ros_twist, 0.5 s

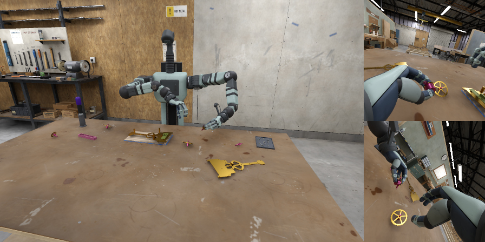R 548 111 155, 39 22 -89, 61 66 43, 35, tips 13 15 104, 20 63 106, 5 63 105, -9 34 56. L 564 251 93, 15 -89 -43, -99 -10 -12, 10, tips 13 -27 104, 20 -49 105, 6 -50 105, -8 -36 47. Base. Camera 1662 139 526, -94 -3 -34, -3 100 0

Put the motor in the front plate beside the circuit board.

right_twist: {linear: {x: -0.005, y: 0.065, z: 0.033}, angular: {x: 0.20, y: -0.19, z: -0.33}}
right_gripper: {position: 0.035}
right_thumb: {thumb_x: 0.000, thumb_y: 0.000, thumb_z: 0.000}
right_index: {index_x: 0.000, index_y: 0.000, index_z: 0.000}
right_middle: {middle_x: 0.000, middle_y: 0.000, middle_z: 0.000}
right_ring: {ring_x: 0.000, ring_y: 0.000, ring_z: 0.000}
left_twist: {linear: {x: 0.021, y: -0.052, z: 0.014}, angular: {x: -0.94, y: 0.68, z: 0.46}}
left_gripper: {position: 0.000}
left_thumb: {thumb_x: 0.000, thumb_y: 0.000, thumb_z: 0.000}
left_index: {index_x: 0.000, index_y: 0.000, index_z: 0.000}
left_middle: {middle_x: 0.000, middle_y: 0.000, middle_z: 0.000}
left_ring: {ring_x: 0.000, ring_y: 0.000, ring_z: 0.000}
cmd_vel: {linear: {x: 0.000, y: 0.000}, angular: {z: 0.000}}
